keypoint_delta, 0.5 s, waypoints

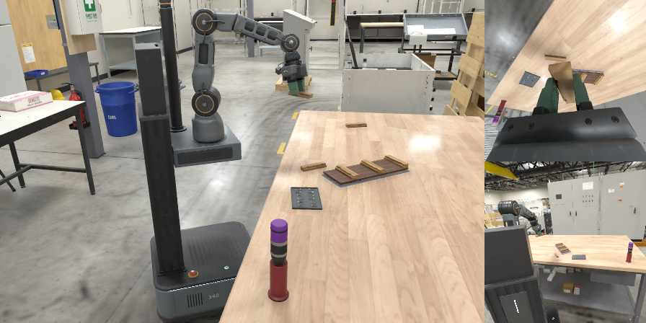R 215 337 1546, 17 97 -18, 73 0 68, 28. Base. Camera 616, -1 38 92, 100 3 0

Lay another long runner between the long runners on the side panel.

R500500509522500521481500484 B565491346
